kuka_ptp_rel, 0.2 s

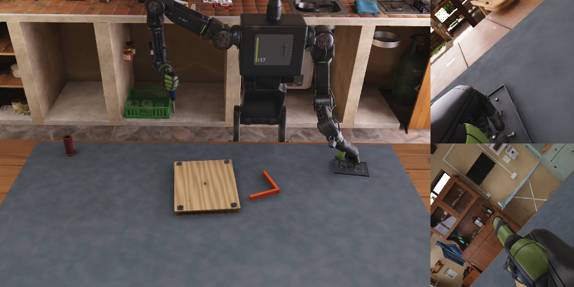R joints 7 120 -104 122 60 93 85, 179 -392 327, 50 86 0, 86 -50 0, 0, tips 65 95 80, 23 47 74, 5 45 74, -12 43 73, -29 45 71. L joints 1 9 -7 104 -31 -99 84, 390 325 14, 5 3 -100, -15 -99 -4, 0, tips 18 -37 107, 18 -58 108, 6 -43 74, -10 -40 66, -21 -39 60. Torso joints 468. Base. Camera 1916 -252 1201, -82 0 -57, 0 100 1

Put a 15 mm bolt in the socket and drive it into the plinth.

L: PTP_REL {A1 0.67, A2 -0.50, A3 -0.04, A4 -1.48, A5 -0.17, A6 0.88, A7 0.83}
